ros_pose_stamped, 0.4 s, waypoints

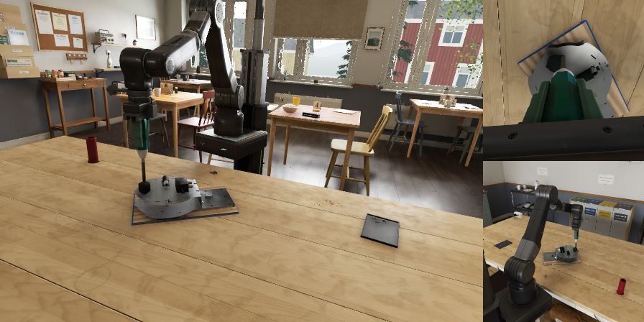R 667 113 972, 0 -2 -100, -91 -41 1, 31. Base. Camera 1214 813 1227, -80 -50 -34, -55 84 5
pose: {position: {x: 0.6669, y: 0.1134, z: 0.9717}, orientation: {x: 0.841, y: -0.541, z: 0.003, w: 0.007}}
gripper: {position: 0.0310}
base: {forward: 0.0000, left: 0.0000, turn_left: 0.000}

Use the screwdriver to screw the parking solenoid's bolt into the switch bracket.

pose: {position: {x: 0.6669, y: 0.1134, z: 0.9657}, orientation: {x: 0.841, y: -0.541, z: 0.004, w: 0.005}}
gripper: {position: 0.0211}
base: {forward: 0.0000, left: -0.0003, turn_left: 0.000}
